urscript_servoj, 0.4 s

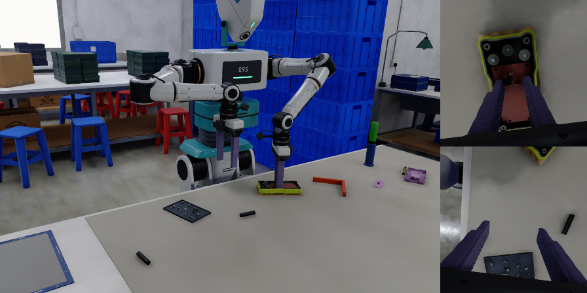R joints 84 56 -91 132 -97 88 -14, 330 -201 917, 0 0 -100, 100 0 0, 78. L joints 100 4 -131 98 -85 49 148, 385 20 797, 1 1 -100, -85 52 -1, 32. Torso joints 386. Base. Camera 1413 -984 1401, -78 54 -31, 56 83 3
servoj([1.4593, 0.9720, -1.5837, 2.3033, -1.6911, 1.5359, -0.2404]) # right
rq_move(100) # right
servoj([1.7441, 0.0653, -2.2861, 1.7186, -1.4839, 0.8624, 2.5813]) # left
rq_move(192) # left
set_torso([0.386])
set_base([0.000, 0.000, 0.0000])

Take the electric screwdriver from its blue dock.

servoj([1.7888, 0.0854, -2.2567, 1.7523, -1.4520, 0.8924, 2.5720]) # left
